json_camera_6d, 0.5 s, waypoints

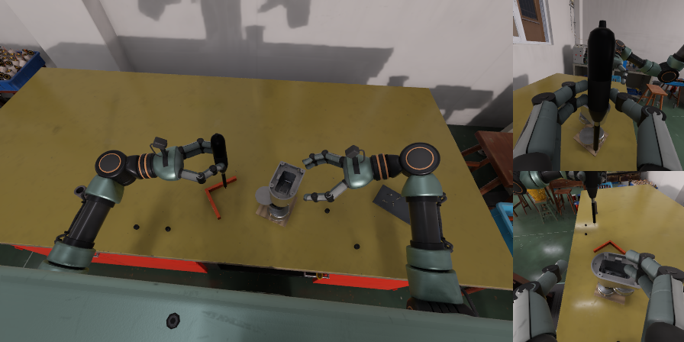R 139 19 595, -87 17 46, 13 -83 55, 84, tips 0 -55 146, 12 47 146, -12 46 146. L -93 -29 556, 99 -10 8, 13 82 -55, 26, tips 0 22 145, 12 -21 146, -12 -21 146. Base. Camera 799, 0 -54 -84
{"right": {"position": [0.139, 0.019, 0.595], "rotation": [-0.470, -0.537, -0.701, 0.126, -0.826, 0.549], "gripper": 0.084, "thumb": [0.000, -0.055, 0.146], "index": [0.012, 0.047, 0.146], "middle": [-0.012, 0.046, 0.146]}, "left": {"position": [-0.093, -0.029, 0.556], "rotation": [0.013, -0.561, -0.828, 0.130, 0.822, -0.555], "gripper": 0.026, "thumb": [0.000, 0.022, 0.145], "index": [0.012, -0.021, 0.146], "middle": [-0.012, -0.021, 0.146]}, "base": [0.000, 0.000, 0.000]}

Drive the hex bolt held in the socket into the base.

{"right": {"position": [0.129, -0.014, 0.544], "rotation": [-0.059, -0.543, -0.838, 0.009, -0.839, 0.544], "gripper": 0.055, "thumb": [0.000, -0.038, 0.136], "index": [0.012, 0.032, 0.131], "middle": [-0.012, 0.032, 0.131]}, "left": {"position": [0.018, -0.017, 0.550], "rotation": [-0.005, -0.540, -0.842, -0.051, 0.841, -0.539], "gripper": 0.011, "thumb": [0.000, -0.001, 0.136], "index": [0.012, -0.001, 0.139], "middle": [-0.012, -0.001, 0.139]}, "base": [0.000, 0.000, 0.000]}
